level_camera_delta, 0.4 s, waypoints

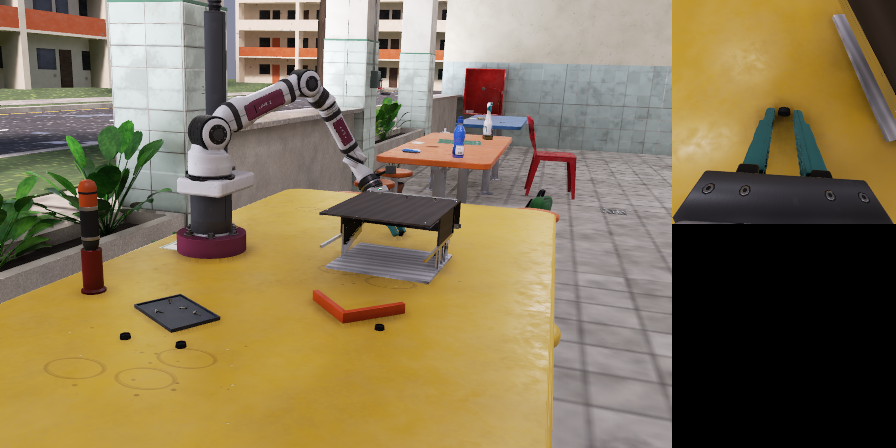R 186 419 1689, 51 75 -41, -63 0 -78, 25. Camera 1193, 1 23 97, 100 -3 0

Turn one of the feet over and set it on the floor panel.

R501499499503500505501
